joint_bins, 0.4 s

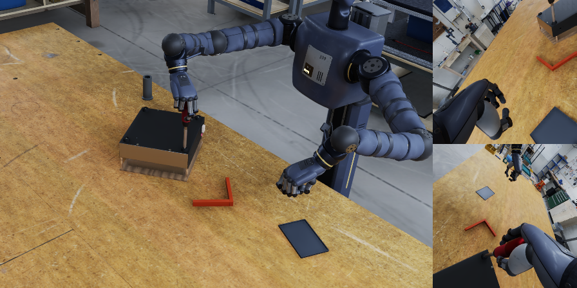R joints 87 8 -58 46 89 -87 -47, 655 -19 258, 0 -9 -100, 12 99 -8, 22, tips 15 29 123, 24 66 125, 6 66 124, -10 43 56, -22 42 51. L joints 58 67 -40 84 86 -73 -18, 578 433 207, 0 0 -100, -89 46 0, 3, tips 18 -34 106, 18 -60 108, 6 -43 74, -10 -40 66, -21 -39 60. Torso joints 630. Base. Camera 1475 1273 1152, -49 -67 -55, -83 56 6

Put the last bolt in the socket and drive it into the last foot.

129 127 129 124 128 127 125 19 128 128 128 128 128 128 128 128 128 128 128 128 128 128 128 128 128 128 128 128 128 128 7 128 128 128 128 128 128 128 128 128 128 128 128 128 128 128 128 128 128 128
